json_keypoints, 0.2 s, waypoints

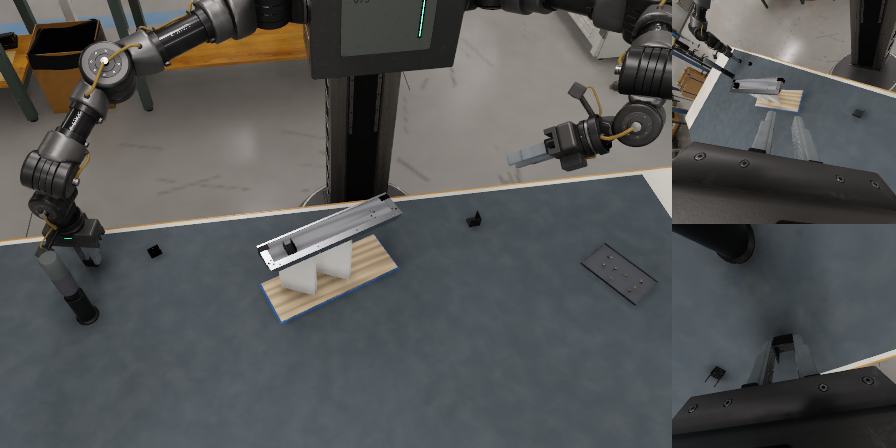R 419 -739 36, 1 0 -100, -20 -98 0, 26. L 558 158 360, -32 -71 -63, -32 71 -63, 24. Base. Camera 1233 -294 1099, -61 10 -78, 15 99 1
{"right": {"points": [417.8, -739.7, 156.1, 423.3, -716.8, 36.2, 414.0, -762.2, 36.0]}, "left": {"points": [595.5, 242.7, 435.6, 550.7, 173.3, 345.8, 564.7, 142.2, 373.6]}, "base": [0.0, 0.0, 0.000]}

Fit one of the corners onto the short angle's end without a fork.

{"right": {"points": [423.6, -730.4, 182.8, 426.3, -709.5, 62.7, 420.3, -752.6, 62.9]}, "left": {"points": [588.0, 232.0, 433.0, 554.6, 172.6, 328.8, 564.7, 125.1, 373.5]}}
